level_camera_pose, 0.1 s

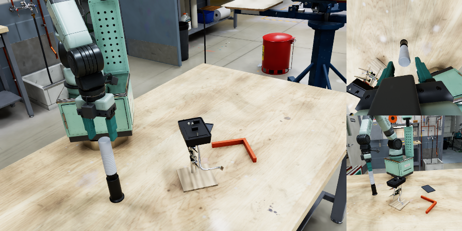R -245 483 785, 0 100 1, -96 0 28, 58. Camera 727, -4 49 87, 100 9 0
R439621446500600501404500528058

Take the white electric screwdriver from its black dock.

R439624446
